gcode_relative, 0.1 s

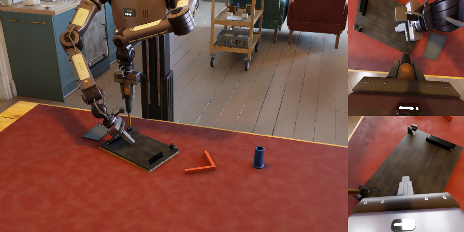R 428 64 31, -17 63 -76, 97 26 1, 0. L 332 18 208, 1 0 -100, 1 -100 0, 34. Base. Camera 1922 746 1007, -85 -27 -46, -30 95 -1

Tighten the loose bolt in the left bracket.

T1 G91 G1 X0.0 Y0.0 Z0.0 A0.0 B0.0 C0.0 S0.3
T2 G91 G1 X0.6 Y-0.8 Z-2.0 A0.0 B0.0 C0.0 S0.1
